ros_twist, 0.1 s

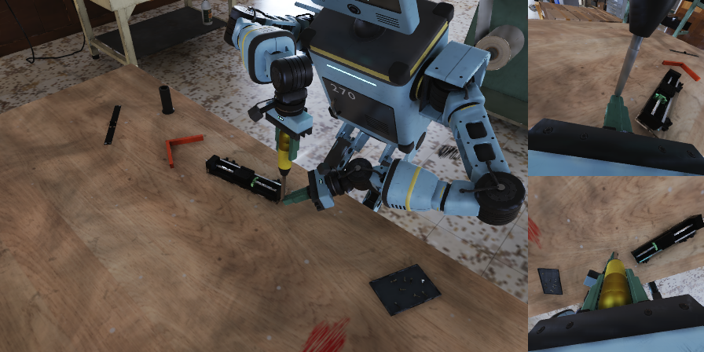R 516 59 265, 0 0 -100, -12 -99 0, 35. L 510 68 92, 64 -63 -44, -70 -71 0, 0. Base. Camera 1092 535 879, -53 -50 -68, -70 72 1

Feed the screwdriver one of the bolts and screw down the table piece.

right_twist: {linear: {x: 0.002, y: 0.007, z: 0.005}, angular: {x: 0.00, y: 0.00, z: -0.96}}
right_gripper: {position: 0.025}
left_twist: {linear: {x: 0.000, y: 0.000, z: 0.000}, angular: {x: 0.00, y: 0.00, z: 0.00}}
left_gripper: {position: 0.000}
cmd_vel: {linear: {x: 0.000, y: 0.000}, angular: {z: 0.00}}
